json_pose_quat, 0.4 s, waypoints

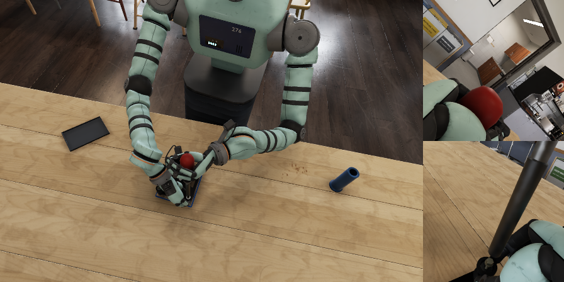R 600 50 804, -27 34 -90, 79 61 -1, 4, tips 13 28 105, 13 52 105, 6 37 56. L 607 9 1035, 21 -97 13, -98 -20 8, 0, tips 12 -39 101, 17 -36 102, 4 -38 102. Base. Camera 846 158 1554, -53 -12 -84, -32 94 7
{"right": {"position": [0.600, 0.050, 0.804], "rotation": [0.204, -0.432, -0.873, -0.096], "gripper": 0.004, "thumb": [0.013, 0.028, 0.105], "index": [0.013, 0.052, 0.105], "middle": [0.006, 0.037, 0.056]}, "left": {"position": [0.607, 0.009, 1.035], "rotation": [0.497, 0.529, -0.392, 0.565], "gripper": 0.000, "thumb": [0.012, -0.039, 0.101], "index": [0.017, -0.036, 0.102], "middle": [0.004, -0.038, 0.102]}, "base": [0.000, 0.000, 0.000]}

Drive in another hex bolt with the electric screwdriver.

{"right": {"position": [0.600, 0.051, 0.803], "gripper": 0.000, "thumb": [0.013, 0.036, 0.102], "index": [0.014, 0.045, 0.103]}, "left": {"position": [0.608, 0.009, 1.031], "rotation": [0.496, 0.529, -0.394, 0.565], "thumb": [0.023, -0.062, 0.088], "index": [0.014, -0.009, 0.081], "middle": [0.004, -0.031, 0.098]}}
